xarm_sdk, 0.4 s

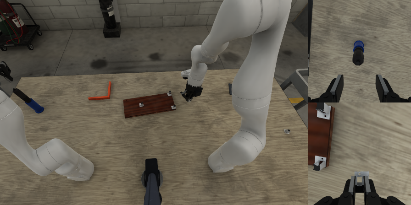R 403 -234 91, 0 0 -100, 32 -95 0, 12. L 419 667 286, 0 0 -100, 22 -98 0, 51. Camera -90 -4 813, 55 -3 -84, -5 -100 0
right.set_servo_cartesian([402.8, -234.2, 91.3, -180.0, -0.2, 18.8])
right.set_gripper_position(119)
left.set_servo_cartesian([418.8, 666.8, 286.3, 179.9, 0.1, 12.5])
left.set_gripper_position(505)

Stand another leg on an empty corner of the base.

right.set_servo_cartesian([388.1, -132.9, 104.9, -180.1, -0.2, 15.9])
right.set_gripper_position(0)
left.set_servo_cartesian([418.8, 666.9, 286.2, 179.9, 0.1, 12.5])
